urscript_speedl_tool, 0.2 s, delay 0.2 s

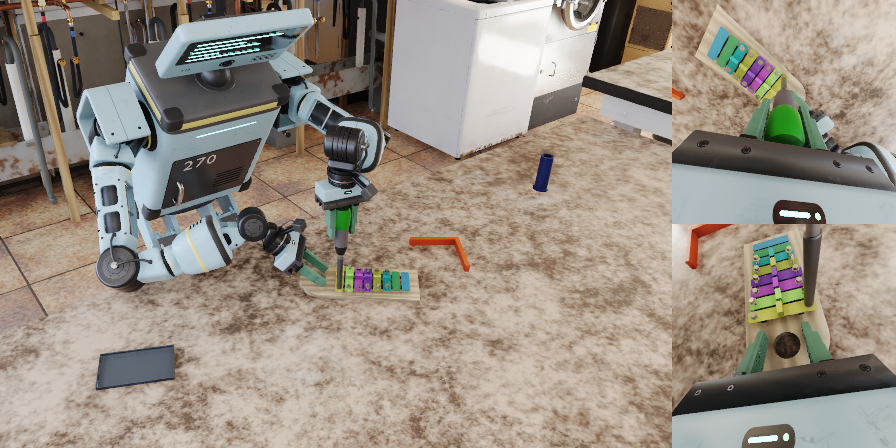R -10 888 1209, 77 63 -4, -5 0 -100, 48. L 32 734 1166, 0 100 0, -90 0 -43, 38. Base. Camera 915, 1 53 85, 100 -3 0

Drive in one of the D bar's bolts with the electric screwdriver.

speedl(in_tool([0.000, 0.000, 0.000, 0.00, 0.00, 0.00]), a=5) # right
rq_move(145) # right
speedl(in_tool([0.046, -0.052, -0.007, 0.00, 0.00, 0.00]), a=5) # left
rq_move(191) # left
set_base([0.000, 0.000, 0.00])
